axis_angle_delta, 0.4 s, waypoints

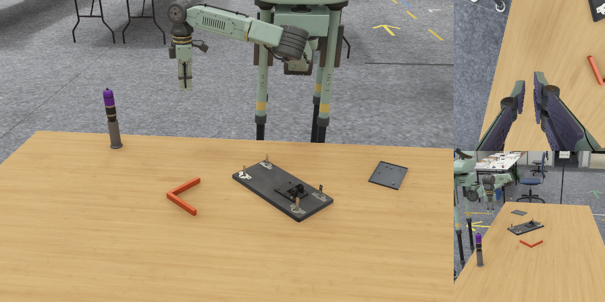R 479 -399 263, 0 0 -100, 95 31 0, 12. Base. Camera 1839 -107 788, -86 -9 -50, -10 99 -1

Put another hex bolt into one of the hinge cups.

position: 2.5 15.6 -4.7; rotation: 0.01 0.03 1.00 22.8
base: 0.0 0.0 0.0
